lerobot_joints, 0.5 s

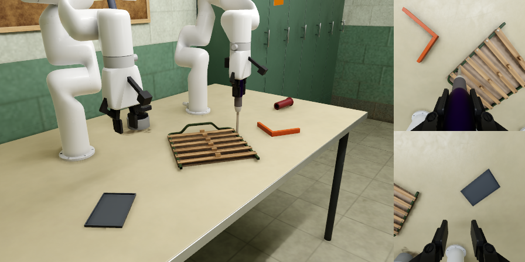R joints -20 -19 15 137 6 62 -8, 429 -351 220, 0 0 -100, 0 -100 0, 40. L joints 83 -24 -55 134 -22 63 51, 419 178 202, -1 1 -100, 17 -99 -1, 36. Camera 1127 -812 512, -64 68 -37, 73 68 -2
{"right_j1.pos": -19.5, "right_j2.pos": -19.3, "right_j3.pos": 15.0, "right_j4.pos": 137.1, "right_j5.pos": 5.6, "right_j6.pos": 61.7, "right_j7.pos": -8.2, "right_grip.pos": 45, "left_j1.pos": 83.1, "left_j2.pos": -24.0, "left_j3.pos": -55.2, "left_j4.pos": 134.2, "left_j5.pos": -22.2, "left_j6.pos": 62.5, "left_j7.pos": 51.2, "left_grip.pos": 40}

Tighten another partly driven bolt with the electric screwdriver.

{"right_j1.pos": -19.5, "right_j2.pos": -19.4, "right_j3.pos": 15.0, "right_j4.pos": 137.2, "right_j5.pos": 5.6, "right_j6.pos": 61.7, "right_j7.pos": -8.2, "right_grip.pos": 45, "left_j1.pos": 82.9, "left_j2.pos": -24.2, "left_j3.pos": -54.6, "left_j4.pos": 134.5, "left_j5.pos": -22.5, "left_j6.pos": 62.7, "left_j7.pos": 51.7, "left_grip.pos": 0}
